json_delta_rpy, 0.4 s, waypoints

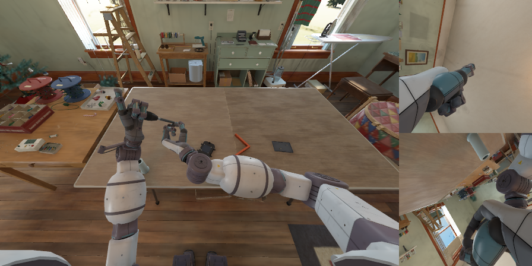R 590 114 1057, 95 4 29, 6 94 -35, 0, tips 25 50 133, 28 66 135, 9 56 80. L 496 181 1218, -29 -65 71, -91 -4 -42, 0, tips 87 -116 98, 31 -47 93, 7 -45 85. Base. Head 0 50. Camera 161 0 1492, 64 0 -77, 0 -100 0

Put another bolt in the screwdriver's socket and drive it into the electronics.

{"right": {"position": {"x": -1.5, "y": -1.0, "z": 2.4}, "rotation": {"roll": -6.4, "pitch": -0.7, "yaw": -2.9}, "thumb": {"thumb_x": -0.8, "thumb_y": 4.1, "thumb_z": -2.2}, "index": {"index_x": 1.0, "index_y": -3.0, "index_z": -2.0}, "middle": {"middle_x": 0.0, "middle_y": 0.0, "middle_z": -0.4}}, "left": {"position": {"x": -0.1, "y": -1.0, "z": -0.2}, "rotation": {"roll": -0.4, "pitch": -0.3, "yaw": -0.3}, "thumb": {"thumb_x": -3.8, "thumb_y": -2.0, "thumb_z": 0.4}, "index": {"index_x": 0.9, "index_y": -0.4, "index_z": -4.6}, "middle": {"middle_x": 1.0, "middle_y": -1.0, "middle_z": -5.0}}, "base": {"forward": 0.0, "left": -0.2, "turn_left": 0.0}, "head": {"pan": 0.1, "tilt": 0.1}}
